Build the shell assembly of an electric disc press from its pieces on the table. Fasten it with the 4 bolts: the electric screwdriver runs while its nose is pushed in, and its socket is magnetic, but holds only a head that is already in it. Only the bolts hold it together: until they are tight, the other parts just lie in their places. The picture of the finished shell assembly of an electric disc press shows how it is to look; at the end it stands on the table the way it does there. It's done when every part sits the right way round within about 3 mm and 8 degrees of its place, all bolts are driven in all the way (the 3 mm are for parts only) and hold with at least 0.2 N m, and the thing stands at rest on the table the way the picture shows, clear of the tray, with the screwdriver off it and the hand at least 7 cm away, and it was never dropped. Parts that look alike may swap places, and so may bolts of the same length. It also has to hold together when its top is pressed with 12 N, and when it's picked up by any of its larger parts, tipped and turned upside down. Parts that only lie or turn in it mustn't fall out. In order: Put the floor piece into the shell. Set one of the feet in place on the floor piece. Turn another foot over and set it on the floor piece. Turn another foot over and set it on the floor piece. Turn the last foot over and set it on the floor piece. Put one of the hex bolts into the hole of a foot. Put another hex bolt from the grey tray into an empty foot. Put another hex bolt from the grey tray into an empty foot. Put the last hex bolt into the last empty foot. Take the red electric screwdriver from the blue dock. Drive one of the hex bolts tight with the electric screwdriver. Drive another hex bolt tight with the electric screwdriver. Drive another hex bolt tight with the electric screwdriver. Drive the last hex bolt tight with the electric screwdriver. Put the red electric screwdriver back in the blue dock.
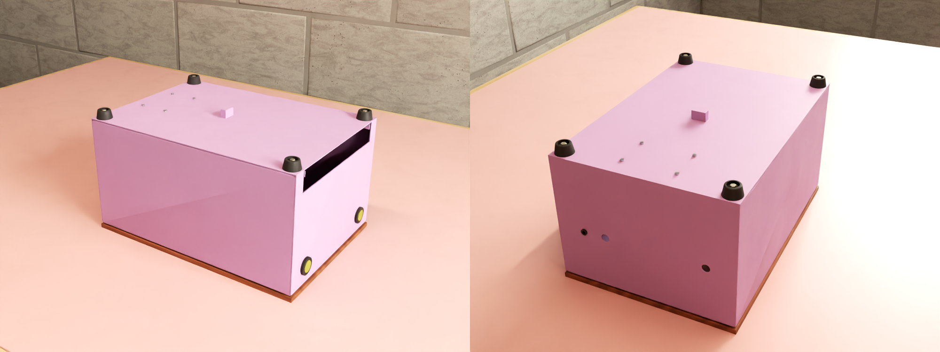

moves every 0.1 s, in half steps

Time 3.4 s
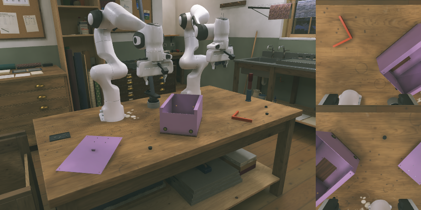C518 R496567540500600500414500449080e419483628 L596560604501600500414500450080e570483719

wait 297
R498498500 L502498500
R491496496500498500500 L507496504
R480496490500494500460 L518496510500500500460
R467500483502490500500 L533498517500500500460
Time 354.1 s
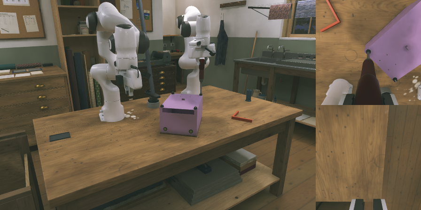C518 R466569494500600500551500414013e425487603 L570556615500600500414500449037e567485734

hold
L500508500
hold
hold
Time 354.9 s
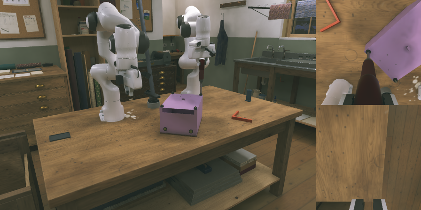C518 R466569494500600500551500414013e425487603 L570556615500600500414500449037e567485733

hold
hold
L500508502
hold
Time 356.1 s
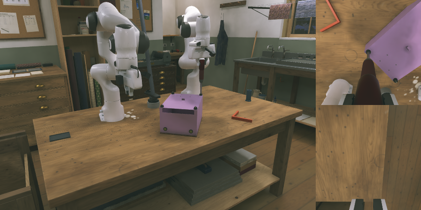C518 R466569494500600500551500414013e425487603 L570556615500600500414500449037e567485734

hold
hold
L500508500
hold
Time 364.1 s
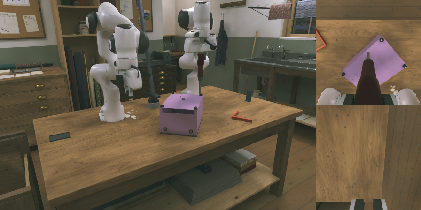C518 R466569494500600500551500414013e425487603 L558542564501600501414501449037e574492679

L471516429
L472524444
L478524459
L481524472
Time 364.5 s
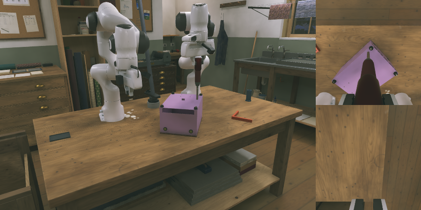C518 R466569494500600500551500414013e425487603 L551546549501600501414501449037e573501666

L489520486
L493514496
L498504502
hold
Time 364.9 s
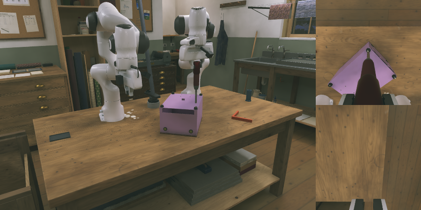C518 R466569494500600500551500414013e425487603 L550550547501600500414501449037e573502664

L500498500
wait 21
L502500500
L502504500
L502510500
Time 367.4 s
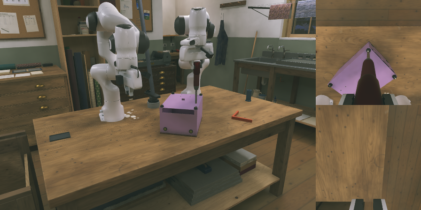C518 R466569494500600500551500414013e425487603 L550550547500600500414500449037e573502664

L502512502
L502510502
L502506500
L500504500
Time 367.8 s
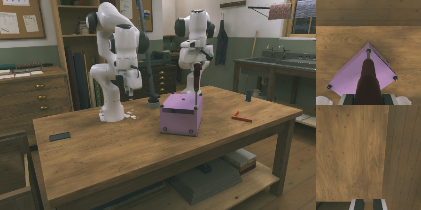C518 R466569494500600500551500414013e425487603 L550553547500600500414500449037e573502665

L500504500
hold
hold
L500498500
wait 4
L500500500
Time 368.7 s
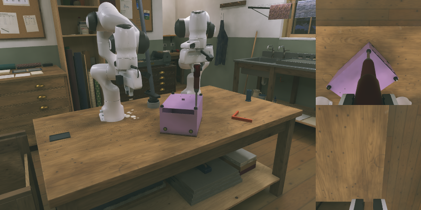C518 R466569494500600500551500414013e425487603 L550554547500600500414500449037e573502665

L500504500
L500508500
L498510500
L498512500
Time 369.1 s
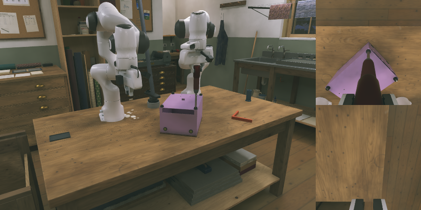C518 R466569494500600500551500414013e425487603 L550555547500600500414500450037e573502665

L496512499
L496510499500500500500
hold
L498510500
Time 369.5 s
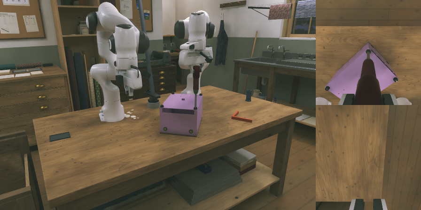C518 R466568494500600500551500414013e425487603 L549555547500600500414500449037e573502664

hold
hold
L500510500
L500512500
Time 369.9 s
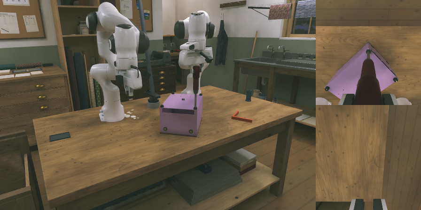C518 R466569494500600500551500414013e425487603 L549556547500600500414500449037e573502664

hold
hold
hold
hold
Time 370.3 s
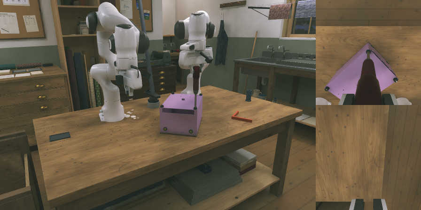C518 R466568494500600500551500414013e425487603 L549556547500600500414500449037e573502664

L498512500
hold
hold
hold
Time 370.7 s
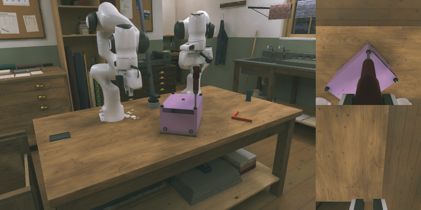C518 R466568494500600500551500414013e425487603 L549556547500600500414500449037e573502664

hold
hold
hold
hold
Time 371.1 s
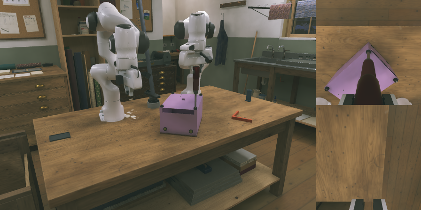C518 R466568494500600500551500414013e425487603 L549556547500600500414500449037e573502664

hold
hold
L500510500
L500512500
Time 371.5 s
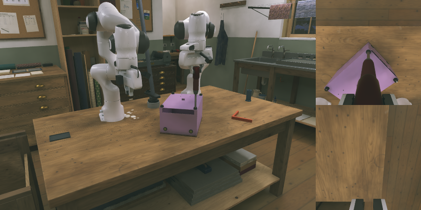C518 R466568494500600500551500414013e425487603 L549556547500600500414500449037e573502664

hold
hold
hold
hold
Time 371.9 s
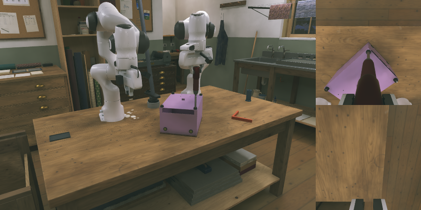C518 R466568494500600500551500414013e425487603 L549556547500600500414500449037e573502664

hold
hold
hold
hold
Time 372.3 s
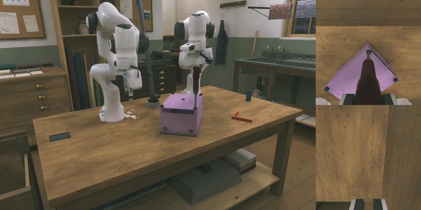C518 R466569494500600500551500414013e425487603 L549557547500600500414500449037e573502664

hold
L500512500
hold
hold
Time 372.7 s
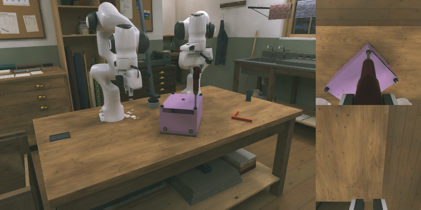C518 R466568494500600500551500414013e425487603 L549557547500600500414500449037e573502664

hold
hold
hold
hold
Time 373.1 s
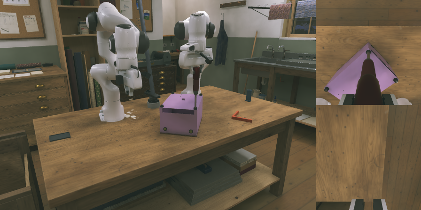C518 R466569494500600500551500414013e425487603 L549557547500600500414500449037e573502664

hold
L500512500
hold
hold
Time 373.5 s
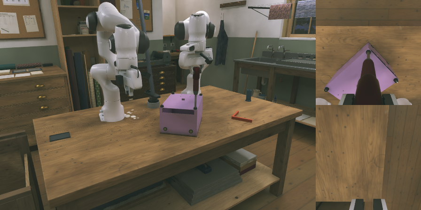C518 R466568494500600500551500414013e425487603 L549557547500600500414500449037e573502664

hold
hold
hold
L500512500
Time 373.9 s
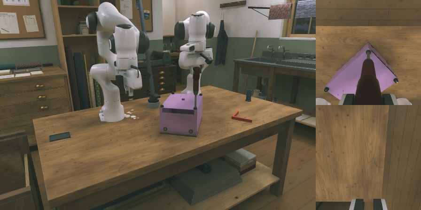C518 R466568494500600500551500414013e425487603 L549557547500600500414500449037e573502664

hold
hold
hold
hold
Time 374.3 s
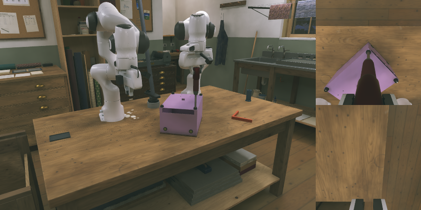C518 R466568494500600500551500414013e425487603 L549557547500600500414500449037e573502664

L498512500
hold
hold
L500512500
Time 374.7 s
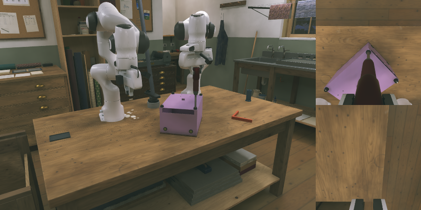C518 R466568494500600500551500414013e425487603 L549557547500600500414500449037e573502664

hold
hold
hold
hold
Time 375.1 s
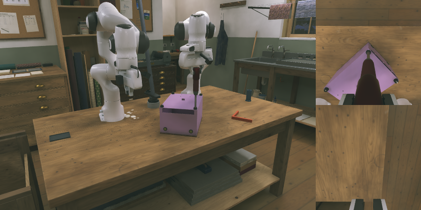C518 R466568494500600500551500414013e425487603 L549558547500600500414500449037e573502664

hold
hold
hold
hold
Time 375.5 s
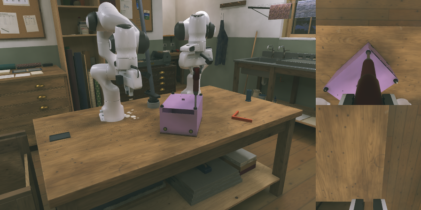C518 R466568494500600500551500414013e425487603 L549558547500600500414500449037e573502664

hold
Le481498504
hold
hold
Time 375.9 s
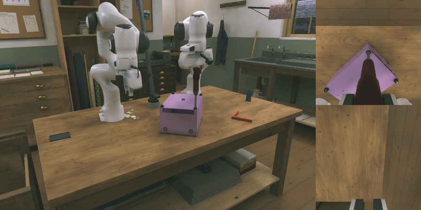C518 R466568494500600500551500414013e425487603 L549558547500600500414500449037e571502665

L500512500
hold
hold
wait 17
R500496500 L500510500
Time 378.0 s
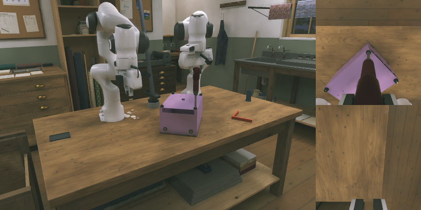C518 R466568494500600500551500414013e425487603 L549558547500600500414500449037e571502665

R500488500 L500508500
R500476500 L500504500
R500466500 L500500500
R500458500 L500494502
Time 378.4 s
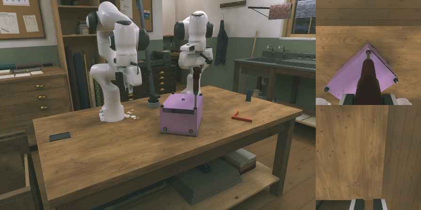C518 R466565495500600500551500414013e425486604 L549557547500600500414500449037e571502665

R500456500 L499486504
R500472500 L496470511
L490454520
R500518500 L481450533
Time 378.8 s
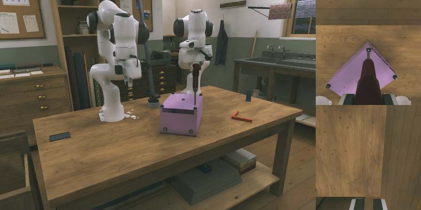C518 R466558494500600500551500414013e425486606 L548552549500600500414500449037e570500667

R502536500 L472456548
R502546500 L458460557
R500540500 L443466562
R500530500 L428476557
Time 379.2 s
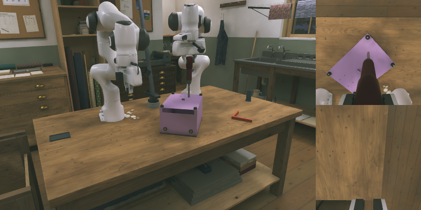C518 R466566494500600500551500414013e425486603 L540544560500600500414500449037e569493677

R500518500 L417486547
R500510500 L411498527
L407502508
L408512490
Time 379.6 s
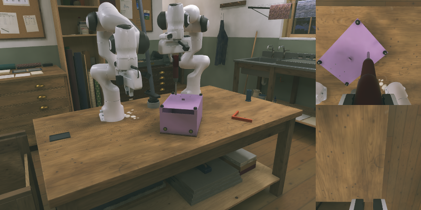C518 R466569494500600500551500414013e425487603 L521543567500600500414500449037e565493679

L416520479
L432526474
L446522475
L465518481
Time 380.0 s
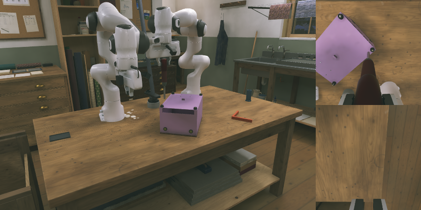C518 R466569494500600500551500414013e425487603 L507547563500600500414500449037e559500669

L480514488
L491508492
hold
hold
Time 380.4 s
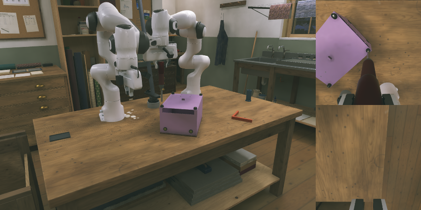C518 R466569494500600500551500414013e425487603 L503550560500600500414500449037e558502667

hold
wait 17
L500500500
L500504500
L500508500
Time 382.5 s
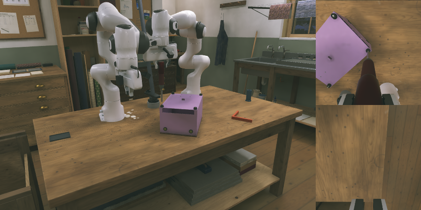C518 R466569494500600500551500414013e425487603 L503551560500600500414500449037e558502667

L500512500
L500510500
L500506500
L502504500
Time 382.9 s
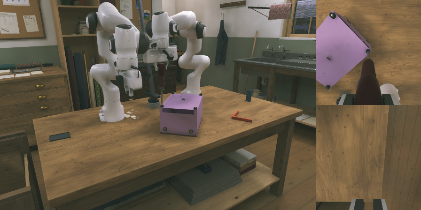C518 R466569494500600500551500414013e425487603 L503553560500600500414500449037e558502667

hold
L500500500
hold
hold
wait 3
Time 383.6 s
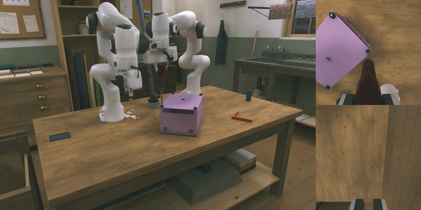C518 R466569494500600500551500414013e425487603 L503554560500600500414500449037e558502667

L500502500
L500508500
L502512502
L502512502
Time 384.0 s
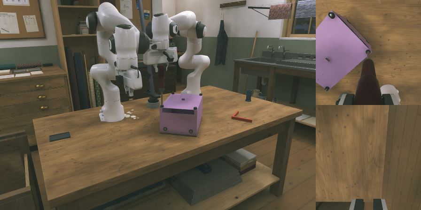C518 R466569494500600500551500414013e425487603 L503555560500600499414500449037e558501667

L500512502
L500510502
hold
hold
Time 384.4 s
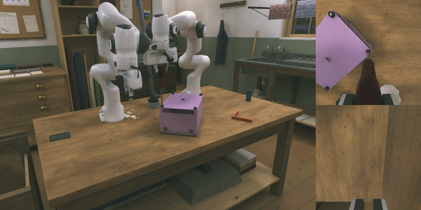C518 R466569494500600500551500414013e425487603 L503556561500600499414500449037e558501668

L500510500
L500512500
hold
hold
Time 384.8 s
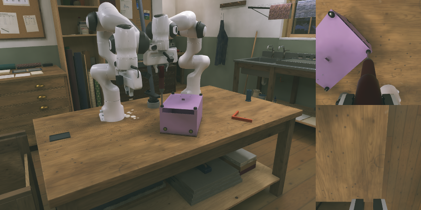C518 R466569494500600500551500414013e425487603 L503556561500600499414500449037e558501668

hold
L500510500
hold
hold
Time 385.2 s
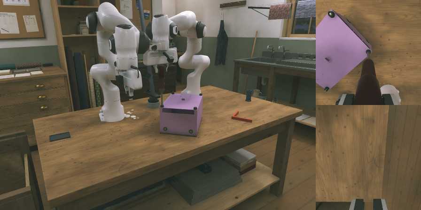C518 R466569494500600500551500414013e425487603 L503556561500600499414500449037e558501668

L500512500
hold
L500510500
hold
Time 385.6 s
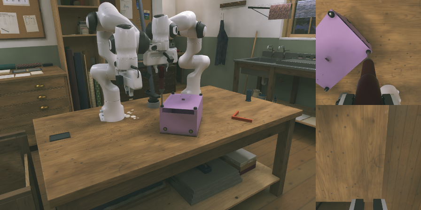C518 R466569494500600500551500414013e425487603 L503556561500600499414500449037e558501668

hold
hold
hold
hold
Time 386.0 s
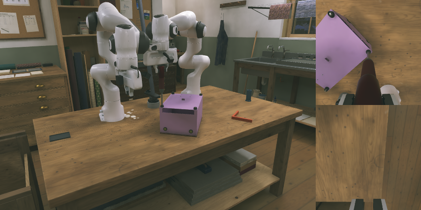C518 R466569494500600500551500414013e425487603 L503556561500600500414500449037e558501668

hold
hold
L500510500
hold
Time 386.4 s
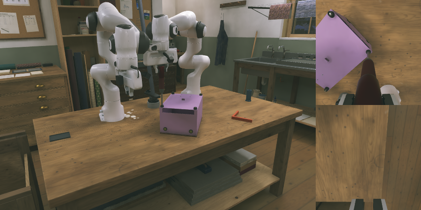C518 R466569494500600500551500414013e425487603 L503556561500600500414500449037e558501668

hold
L500510500
hold
L500510500
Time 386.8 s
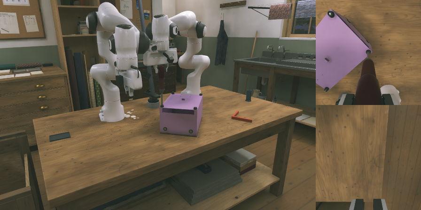C518 R466569494500600500551500414013e425487603 L503556561500600500414500449037e558501668

hold
L500512500
hold
L500510500
